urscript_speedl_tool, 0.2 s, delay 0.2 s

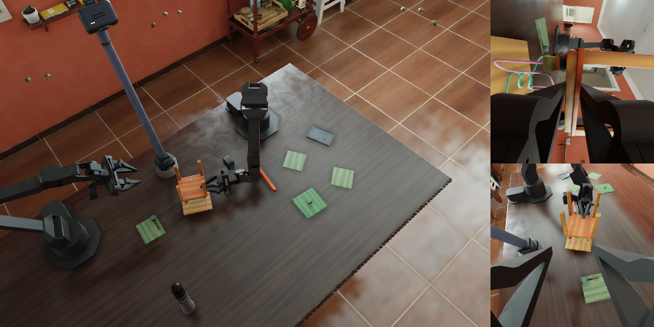R -416 1051 687, 69 65 32, 42 0 -91, 50. L -202 1210 737, -97 0 -23, 0 -100 -1, 14. Camera 1317, -3 82 57, 100 3 0

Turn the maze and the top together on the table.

speedl(in_tool([0.000, 0.000, 0.000, 0.00, 0.00, 0.00]), a=5) # right
rq_move(62) # right
speedl(in_tool([-0.043, 0.042, 0.040, -0.08, 0.33, 0.03]), a=5) # left
rq_move(217) # left
